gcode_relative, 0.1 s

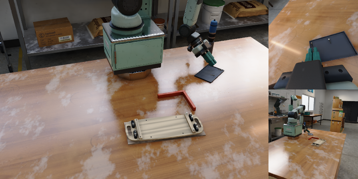R 104 413 793, 62 45 -65, 49 -86 -12, 6. Camera 1178 -361 1541, -77 24 -59, 30 95 0

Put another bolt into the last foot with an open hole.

G91 G1 X3.4 Y-7.7 Z6.2 A-0.5 B0.9 C-2.2 S5.0
